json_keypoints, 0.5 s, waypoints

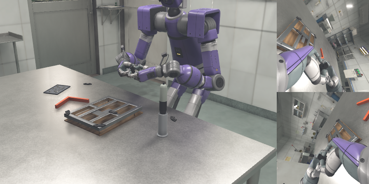R 443 5 180, 2 100 5, 95 0 -32, 5, tips 18 32 107, 18 60 108, 7 43 64, -10 42 57. L 444 -4 181, -1 -100 0, -94 1 34, 17, tips 17 -25 107, 17 -71 108, 7 -44 68, -10 -41 61. Base. Camera 1525 1085 636, -67 -65 -35, -69 72 -1
{"right": {"points": [441.0, -115.3, 174.1, 431.7, 4.5, 184.4, 455.1, 4.5, 176.5], "thumb": [17.6, 31.9, 106.9], "index": [18.1, 60.0, 107.9], "middle": [6.7, 43.3, 64.4], "ring": [-9.9, 41.9, 56.7]}, "left": {"points": [444.9, 116.5, 180.6, 426.8, -3.4, 187.2, 461.8, -3.6, 174.5], "thumb": [17.5, -24.9, 106.9], "index": [17.1, -70.6, 107.9], "middle": [6.7, -43.7, 68.0], "ring": [-10.1, -40.8, 61.1]}, "base": [0.0, 0.0, 0.000]}

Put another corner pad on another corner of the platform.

{"right": {"points": [441.1, -115.3, 174.0, 434.0, 4.5, 183.6, 452.9, 4.5, 177.2], "thumb": [17.7, 37.7, 103.9], "index": [19.3, 53.2, 104.7], "middle": [6.7, 45.5, 62.6], "ring": [-9.9, 41.9, 56.2]}, "left": {"points": [444.5, 125.6, 180.6, 426.8, 5.7, 187.0, 461.0, 5.5, 174.7], "index": [16.9, -68.5, 107.3], "middle": [6.7, -43.7, 74.0], "ring": [-10.1, -39.8, 66.0]}}
